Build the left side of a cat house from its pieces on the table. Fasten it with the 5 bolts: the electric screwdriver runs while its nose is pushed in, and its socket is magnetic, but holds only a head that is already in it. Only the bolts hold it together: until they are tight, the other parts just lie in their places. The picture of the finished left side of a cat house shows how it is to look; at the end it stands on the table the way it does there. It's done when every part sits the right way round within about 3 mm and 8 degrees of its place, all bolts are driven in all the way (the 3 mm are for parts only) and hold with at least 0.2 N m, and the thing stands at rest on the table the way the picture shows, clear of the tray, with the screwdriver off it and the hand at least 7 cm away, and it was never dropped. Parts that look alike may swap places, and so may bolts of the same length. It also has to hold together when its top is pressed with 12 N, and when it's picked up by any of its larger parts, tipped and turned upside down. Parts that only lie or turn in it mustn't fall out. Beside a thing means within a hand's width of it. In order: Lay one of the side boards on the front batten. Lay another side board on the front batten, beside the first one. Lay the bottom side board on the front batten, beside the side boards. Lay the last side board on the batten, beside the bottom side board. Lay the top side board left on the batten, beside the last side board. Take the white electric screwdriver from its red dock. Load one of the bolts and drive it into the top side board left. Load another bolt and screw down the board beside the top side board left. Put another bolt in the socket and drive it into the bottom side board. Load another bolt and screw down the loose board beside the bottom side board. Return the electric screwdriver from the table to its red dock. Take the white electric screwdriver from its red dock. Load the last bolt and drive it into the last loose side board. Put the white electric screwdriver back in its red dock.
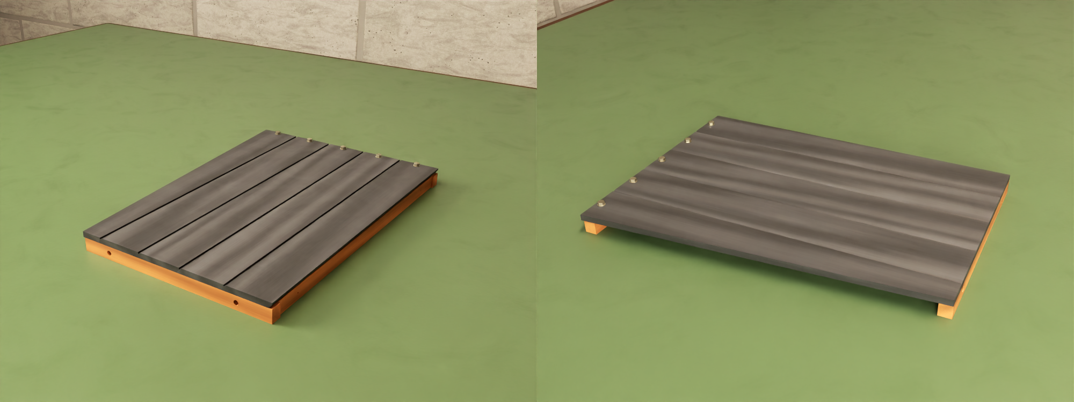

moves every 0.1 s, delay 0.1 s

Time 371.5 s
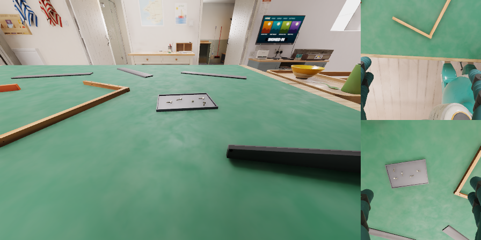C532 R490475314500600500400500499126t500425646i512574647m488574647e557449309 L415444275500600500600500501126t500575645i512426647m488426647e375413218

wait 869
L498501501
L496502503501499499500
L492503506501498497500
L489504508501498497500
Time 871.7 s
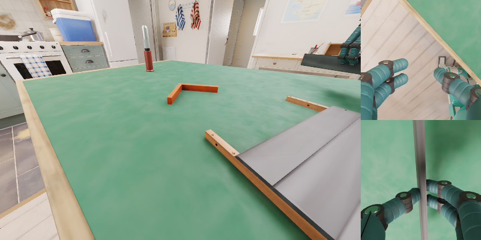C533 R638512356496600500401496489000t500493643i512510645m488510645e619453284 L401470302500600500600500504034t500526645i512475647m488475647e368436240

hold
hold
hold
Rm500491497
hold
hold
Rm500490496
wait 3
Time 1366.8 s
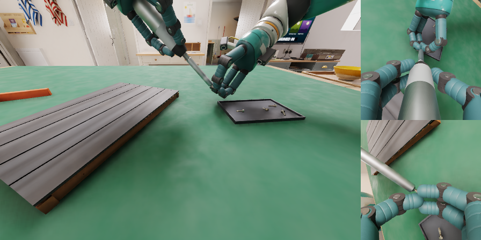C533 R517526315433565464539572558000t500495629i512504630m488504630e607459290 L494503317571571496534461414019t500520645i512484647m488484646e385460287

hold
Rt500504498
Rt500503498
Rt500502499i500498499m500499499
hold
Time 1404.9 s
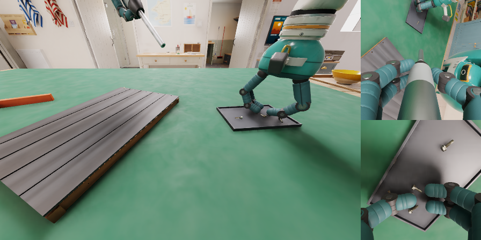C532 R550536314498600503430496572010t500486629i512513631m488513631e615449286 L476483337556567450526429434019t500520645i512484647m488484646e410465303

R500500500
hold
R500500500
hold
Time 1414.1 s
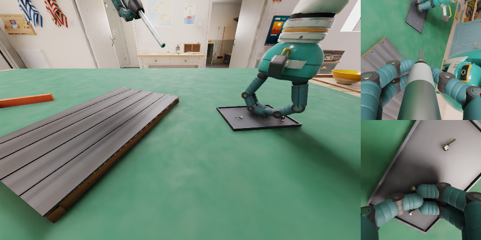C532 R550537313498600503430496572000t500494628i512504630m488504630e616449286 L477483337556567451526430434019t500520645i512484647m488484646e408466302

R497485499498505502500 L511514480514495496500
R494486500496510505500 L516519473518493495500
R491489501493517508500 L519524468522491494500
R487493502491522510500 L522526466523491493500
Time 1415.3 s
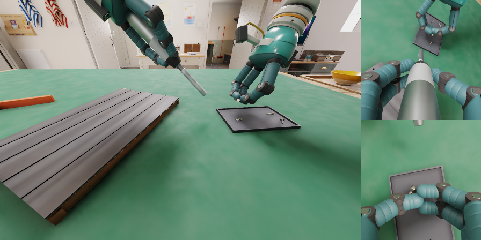C532 R533530315456587477509530595000t500494629i512503630m488503629e615456286 L495505318570571496533463413019t500520645i512484647m488484646e389480287

R484502502478522506500
R484502503478521505500e494511507
R486502502479519504500
R487501501482516503500
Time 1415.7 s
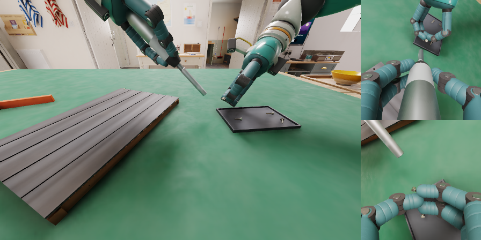C532 R526531316440573467533560573000t500495629i512503630m488503630e613461289 L495505318570571496533463413019t500520645i512484647m488484646e389480287

R488498502488510503500
R489495501494505502500
R493495500
hold
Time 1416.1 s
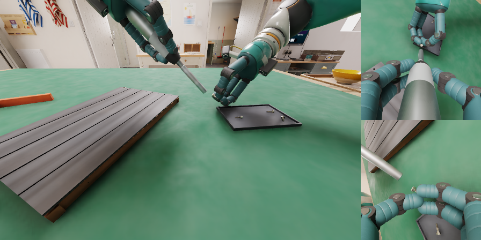C532 R521528316433566465540571558000t500495629i512503630m488503630e612462291 L494503318570571496533463413019t500520645i512484647m488484646e389479287

R500500500500500500500
hold
L500499500
hold
hold
hold
hold
hold
hold
hold
hold
hold
hold
hold
Li500524488
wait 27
L500499500499498500500
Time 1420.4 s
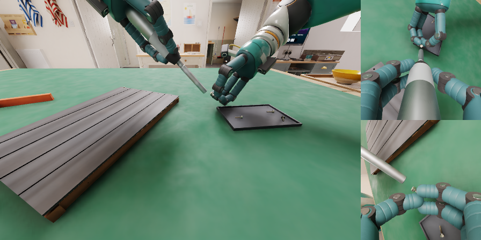C532 R521528316433566465540571558000t500495629i512503630m488503630e612462291 L495503318570571496533463413019t500520645i512484647m488484646e389479287

L502499499497495500500m500522490
L503500498495492500500
L504499498492488500500
L504498498492487500500
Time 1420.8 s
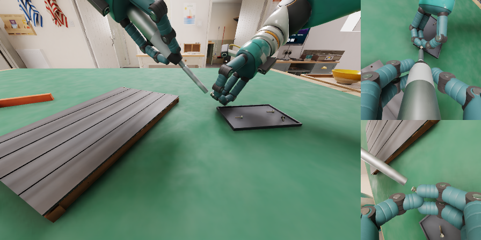C532 R521528316433566465540571558000t500495629i512503630m488503630e612462291 L496503317570571499543456421019t500520645i512484647m488484646e388479287

L504498498493488500500
R500499500 L504500499494491500500
L504501499496495500500
L503501499498498500500
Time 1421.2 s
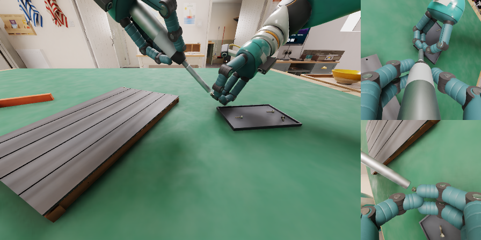C532 R521527316433566465540571558000t500495629i512503630m488503630e612461291 L498504317570571502553450431019t500520645i512484647m488484646e389478288

L501500500500499500500
hold
hold
hold
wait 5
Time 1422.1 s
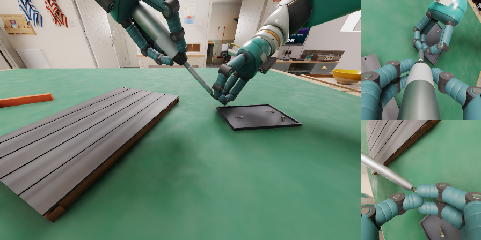C532 R521527316433566465540571558000t500495629i512503630m488503630e612461291 L498504317570571503553450432019t500520645i512484647m488484646e389478288

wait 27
L500500499
L501500499
L501500500e500497501
hold
R500500500
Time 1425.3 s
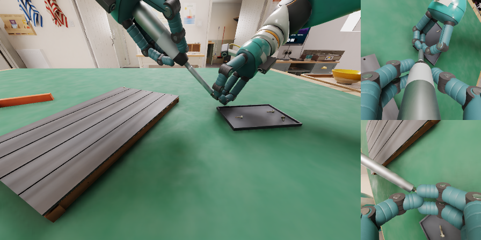C532 R521527316433566465540571558000t500495629i512503630m488503630e612461291 L498504317570571503553450432019t500520645i512484647m488484646e389478288

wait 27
L500500500
L500501500
hold
L499500499
hold
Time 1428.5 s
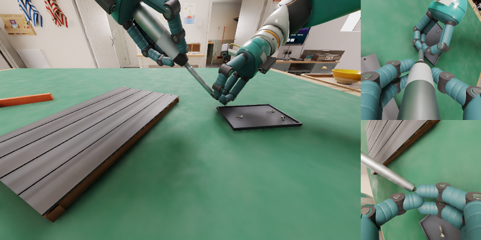C532 R521527316433566465540571558000t500495629i512503630m488503630e612461291 L498504317570571503553450432019t500520645i512484647m488484646e389478288

L500500500
hold
L501499500m500522491
hold
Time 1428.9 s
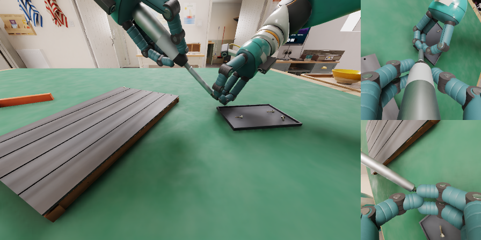C532 R521527316433566465540571558000t500495629i512503630m488503630e612461291 L498504317570571503553450432019t500520645i512484647m488484646e389478288

hold
hold
hold
hold
hold
hold
hold
hold
hold
hold
hold
hold
hold
hold
hold
Lm500522490
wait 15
L500500500
hold
hold
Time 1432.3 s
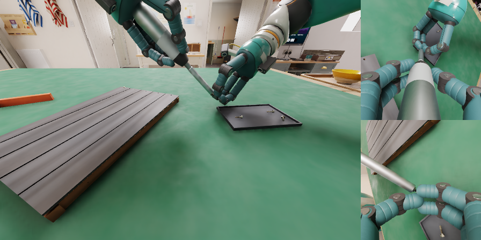C532 R521527316433566465540571558000t500495629i512503630m488503630e612461291 L498504317570571503553450432019t500520645i512484647m488484646e389478288

L500500500
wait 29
Rt500503498m500498499
Rt500498499i500502499m500503500
Rt500493501i500507501m500508501
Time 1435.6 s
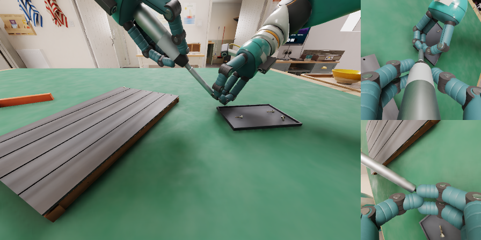C532 R521527316433566465540571558000t500494628i512503630m488504630e612461291 L498504317570571503553450432019t500520645i512484647m488484646e389478288

Rt500491501i500510501m500509501
hold
hold
R500501500t500499500
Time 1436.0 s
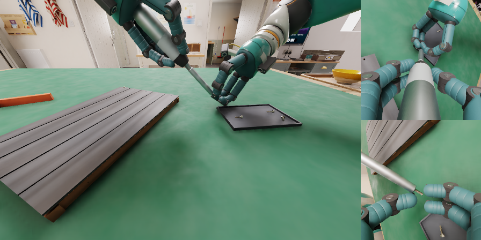C532 R521527316433566465540571558009t500486629i512513631m488512631e612461291 L498504317570571503553450432019t500520645i512484647m488484646e389478288

Rm500501500
hold
hold
hold
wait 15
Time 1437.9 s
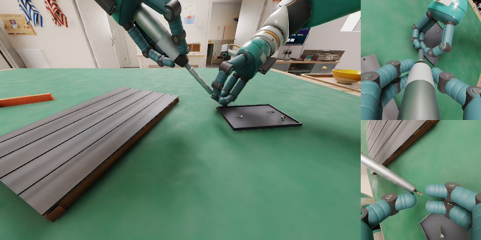C532 R521528316433566465540571558010t500486629i512513631m488513631e612462291 L498504317570571503553450432019t500520645i512484647m488484646e389478288

hold
hold
hold
hold
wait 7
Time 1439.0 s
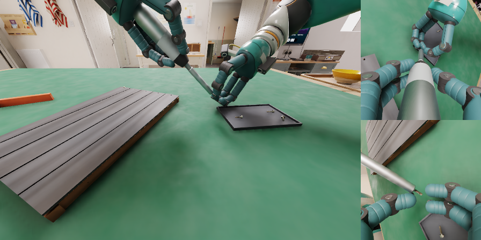C532 R521528316433566465540571558010t500486629i512513631m488513631e612462291 L498504317570571503553450432019t500520645i512484647m488484646e389478288

hold
hold
hold
hold
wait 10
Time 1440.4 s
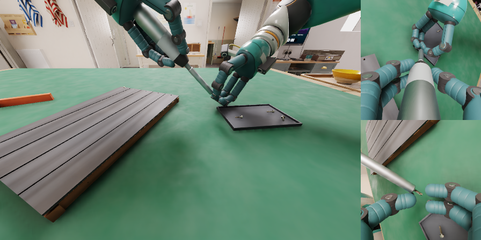C532 R521528316433566465540571558010t500486629i512513631m488513631e612462291 L498504317570571503553450432019t500520645i512484647m488484646e389478288

hold
hold
hold
hold
hold
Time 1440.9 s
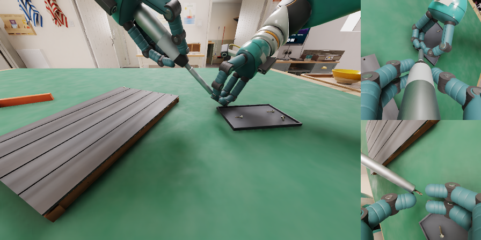C532 R521528316433566465540571558010t500486629i512513631m488513631e612462291 L498504317570571503553450432019t500520645i512484647m488484646e389478288

hold
hold
hold
hold
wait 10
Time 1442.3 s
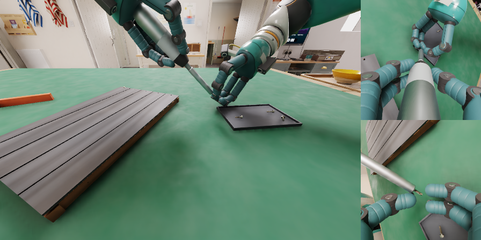C532 R521528316433566465540571558010t500486629i512513631m488513631e612462291 L498504317570571503553450432019t500520645i512484647m488484646e389478288

hold
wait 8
R501500500 L499498500
R505504500501498500500 L495494501500500501500
R510508499504496500500 L489490503500501502500
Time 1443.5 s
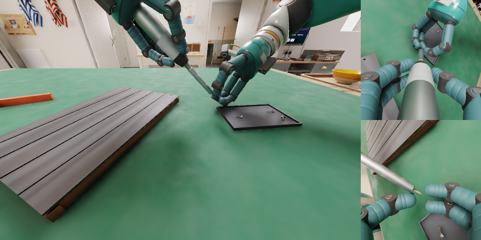C532 R522528316434566465539571558010t500486629i512513631m488513631e612462291 L498503317570572503554450432019t500520645i512484647m488484646e389477288

R512504499510490501500 L482490511501504508500
R511498500517483501500 L476490519503508514500
R511495500521479501500e503489497 L471490526504511519500
R511494499523477501500 L467489530505513522500
